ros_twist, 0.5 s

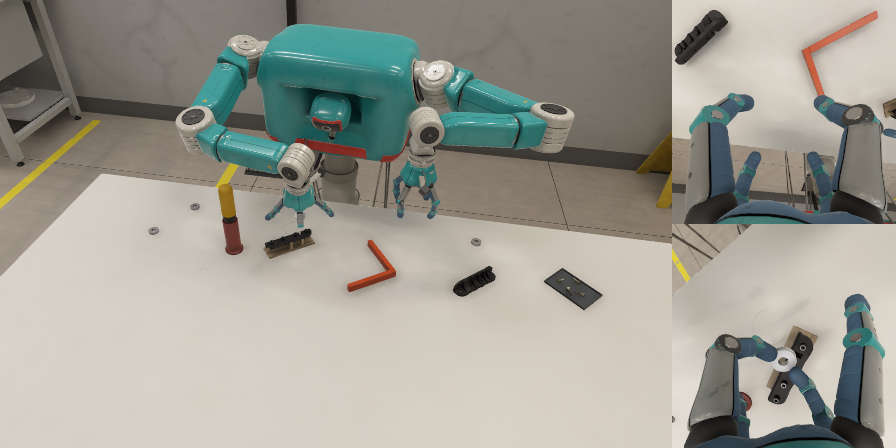R 367 -7 840, -27 -8 -96, 90 35 -28, 22, tips 0 -18 111, 82 0 119, 0 17 111, -84 0 118. L 340 281 926, -1 0 -100, 87 -50 0, 86, tips 0 50 123, 50 0 123, 0 -49 123, -50 0 123. Base. Camera 1302 339 1649, -74 -20 -64, -27 96 2

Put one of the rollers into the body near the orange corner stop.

right_twist: {linear: {x: 0.016, y: 0.032, z: -0.050}, angular: {x: -0.06, y: 0.05, z: -0.28}}
right_gripper: {position: 0.007}
right_thumb: {thumb_x: 0.000, thumb_y: 0.000, thumb_z: 0.000}
right_index: {index_x: 0.000, index_y: 0.000, index_z: 0.000}
right_middle: {middle_x: 0.000, middle_y: 0.000, middle_z: 0.000}
right_ring: {ring_x: 0.000, ring_y: 0.000, ring_z: 0.000}
left_twist: {linear: {x: 0.000, y: 0.000, z: 0.000}, angular: {x: 0.00, y: 0.00, z: 0.00}}
left_gripper: {position: 0.086}
left_thumb: {thumb_x: 0.000, thumb_y: 0.000, thumb_z: 0.000}
left_index: {index_x: 0.000, index_y: 0.000, index_z: 0.000}
left_middle: {middle_x: 0.000, middle_y: 0.000, middle_z: 0.000}
left_ring: {ring_x: 0.000, ring_y: 0.000, ring_z: 0.000}
cmd_vel: {linear: {x: 0.000, y: 0.000}, angular: {z: 0.000}}
